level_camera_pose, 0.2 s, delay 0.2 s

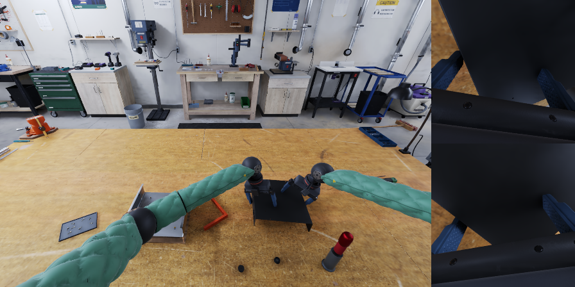R 388 731 635, -31 93 19, -83 -36 43, 110. L 223 732 603, 31 93 -18, 83 -36 -42, 110. Camera 1568, 0 54 84, 100 0 0
R597683409469593519417464543110 L556683401531593482583464458110

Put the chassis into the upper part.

R593681408467593518419463546110 L558681400532593482581463455110
